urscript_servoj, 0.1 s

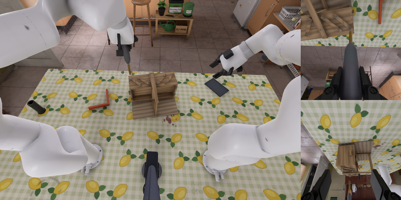R joints -5 -4 -12 122 33 77 61, 480 -326 254, 0 57 -82, -100 -1 0, 75. L joints 52 -17 -21 113 -18 67 -143, 489 148 385, 34 1 -94, -2 100 0, 32. Camera -89 3 796, 55 2 -83, 4 -100 0
servoj([-0.0796, -0.0774, -0.2085, 2.1206, 0.5843, 1.3370, 1.0725]) # right
rq_move(41) # right
servoj([0.9044, -0.3006, -0.3609, 1.9749, -0.3084, 1.1715, -2.4928]) # left
rq_move(164) # left

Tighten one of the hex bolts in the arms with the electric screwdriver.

servoj([0.9038, -0.3011, -0.3598, 1.9722, -0.3084, 1.1739, -2.4897]) # left
rq_move(252) # left
